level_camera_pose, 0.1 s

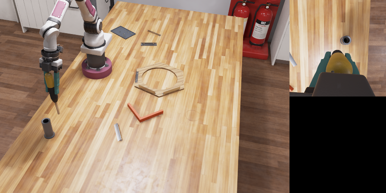R -365 862 1001, -7 97 -25, -95 2 32, 31. Camera 1107, 1 66 75, 100 -2 0
R409715500493597475405502532031

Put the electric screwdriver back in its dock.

R401715495490596473405499531000
